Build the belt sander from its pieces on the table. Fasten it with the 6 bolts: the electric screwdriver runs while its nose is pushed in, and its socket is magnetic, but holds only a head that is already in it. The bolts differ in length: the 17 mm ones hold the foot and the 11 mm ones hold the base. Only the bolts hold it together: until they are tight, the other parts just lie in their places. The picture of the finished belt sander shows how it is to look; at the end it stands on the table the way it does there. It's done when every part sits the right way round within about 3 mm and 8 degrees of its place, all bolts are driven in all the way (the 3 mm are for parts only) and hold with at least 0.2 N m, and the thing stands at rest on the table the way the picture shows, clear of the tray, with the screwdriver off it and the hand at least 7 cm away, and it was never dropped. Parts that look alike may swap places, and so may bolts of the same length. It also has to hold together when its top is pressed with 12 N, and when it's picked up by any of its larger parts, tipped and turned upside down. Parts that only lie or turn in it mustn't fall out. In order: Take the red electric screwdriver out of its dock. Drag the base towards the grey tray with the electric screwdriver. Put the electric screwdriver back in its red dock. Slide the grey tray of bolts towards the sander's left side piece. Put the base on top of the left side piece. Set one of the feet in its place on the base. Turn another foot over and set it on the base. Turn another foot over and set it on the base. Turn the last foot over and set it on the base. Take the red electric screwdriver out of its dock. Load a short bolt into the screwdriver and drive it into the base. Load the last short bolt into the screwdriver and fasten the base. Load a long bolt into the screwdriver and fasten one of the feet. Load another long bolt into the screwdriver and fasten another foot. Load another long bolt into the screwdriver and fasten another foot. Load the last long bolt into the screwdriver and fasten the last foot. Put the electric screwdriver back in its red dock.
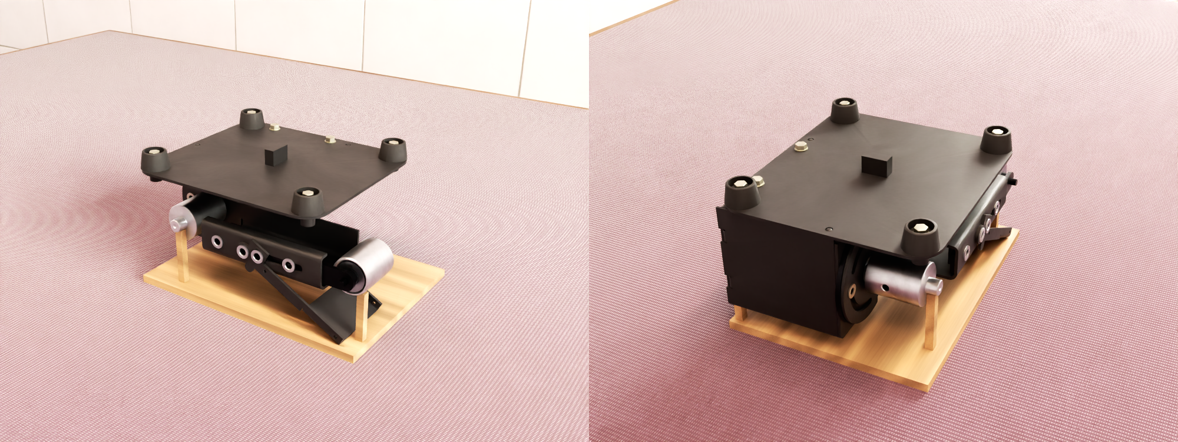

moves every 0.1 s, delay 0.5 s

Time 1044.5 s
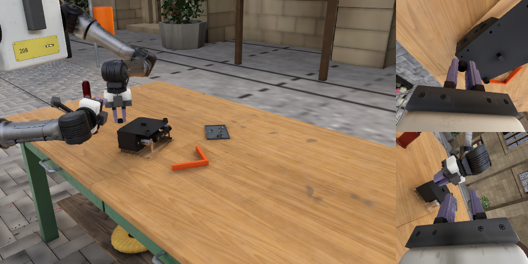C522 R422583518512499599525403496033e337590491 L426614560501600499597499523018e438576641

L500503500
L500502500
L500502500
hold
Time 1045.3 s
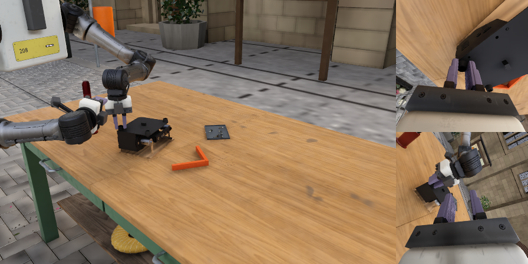C522 R422583518512499599525403496033e337590491 L425620560501600499597499523018e437579641

hold
hold
hold
hold
L500500500500500500515
L500500500500500500512
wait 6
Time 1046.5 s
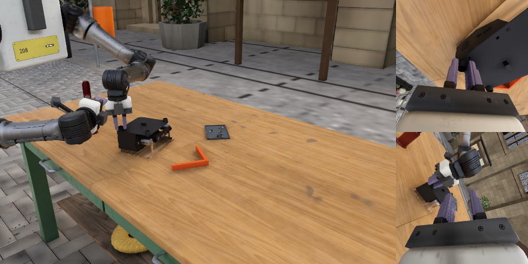C522 R422583518512499599525403496033e337590491 L425621560501600499597499523021e437579641

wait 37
L500498500
L500494500
L501486500
L501477500
L500467500
L500459500e512475495
L500452499e517463494
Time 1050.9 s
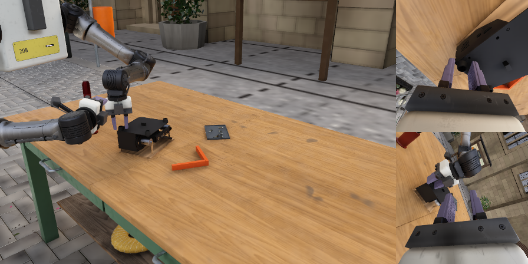C522 R422583518512499599525403496033e337590491 L425620560501600499597499523030e437578641

L501449500e520453494
L501449500e518451495
L501450501e515450496
L500455500e511452497
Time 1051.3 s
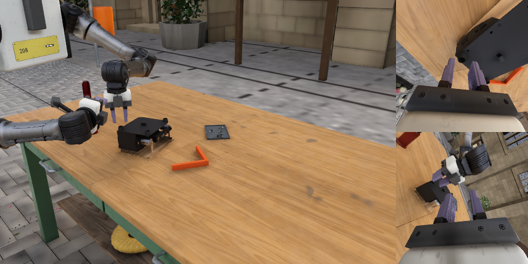C522 R422583518512499599525403496033e337590491 L425610560501600499597499523030e440572640

L500466500e507462498
L499478500
L499490500
hold
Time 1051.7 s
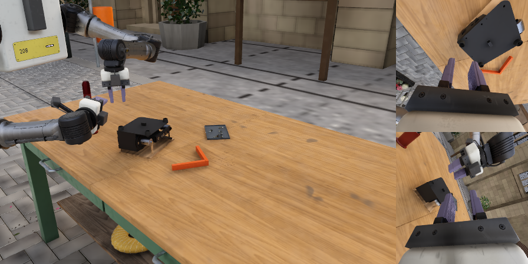C522 R422583518512499599525403496033e337590491 L426589560501600499597499523030e447553638

hold
hold
hold
B500500501
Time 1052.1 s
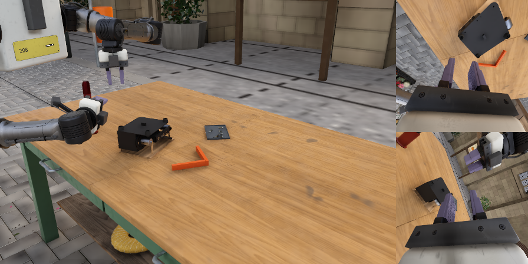C522 R422583518512499599525403496033e337590491 L426576560501600499597499523030e449542638

B499498506
B498494515
B497490525
B495486535
B493482544
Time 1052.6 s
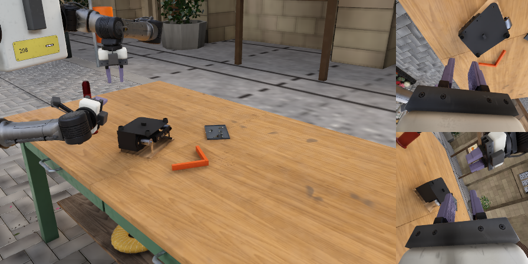C522 R422583518512499599525403496033e337590491 L425576560501600499597499523030e449542638

B491479553
B488476561
B486473567
B484471573
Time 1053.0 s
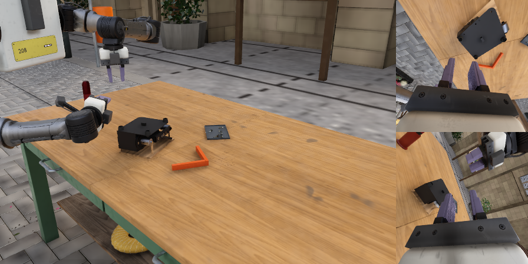C522 R426583522505499600525403498033e342590489 L426576564501600499596499529030e445542643

B480470578
B477469582
B475469584
B473470586
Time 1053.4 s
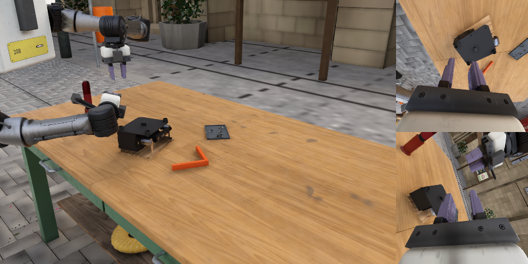C522 R431583533489499599525403502033e355590488 L424576575501600499589499545030e430542656

B471472586
B469474585
B469477583
B469480580
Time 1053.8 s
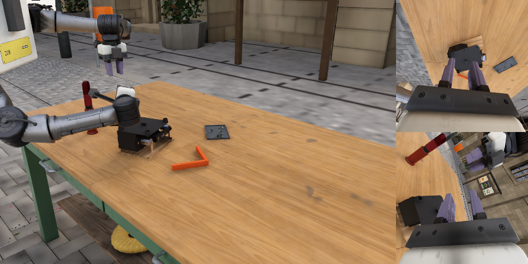C522 R432583552466499594524403508033e368590490 L416576591501600500577499564030e403542671

B470483576
B472486570
B474489563
B477491556
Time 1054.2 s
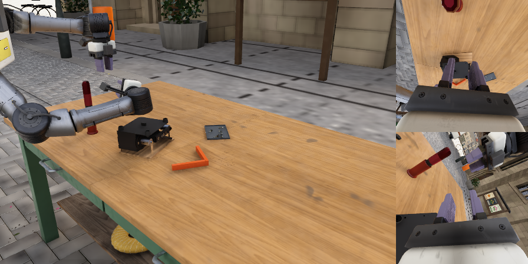C522 R426583573444499583522403514033e379590497 L401576607501600500559499581030e369542682

B480493548
B484496539
B488498529
L500500501 B492498520
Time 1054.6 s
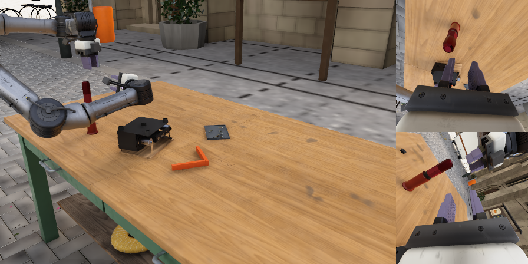C522 R415583592429499570518403518033e384590508 L384576620501600500541499591030e337542687

B496499510
hold
hold
hold
